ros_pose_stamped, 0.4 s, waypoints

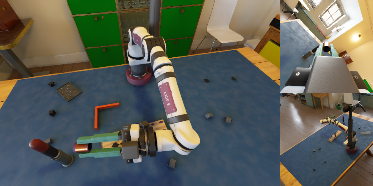R 527 -220 290, -12 -99 -4, -67 6 74, 24. Camera 654 -95 614, -63 9 -77, 18 98 -3
pose: {position: {x: 0.5271, y: -0.2199, z: 0.2899}, orientation: {x: 0.654, y: -0.301, z: 0.212, w: 0.661}}
gripper: {position: 0.0236}

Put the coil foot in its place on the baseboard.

pose: {position: {x: 0.4862, y: -0.1946, z: 0.2338}, orientation: {x: 0.721, y: -0.442, z: 0.159, w: 0.509}}
gripper: {position: 0.0186}
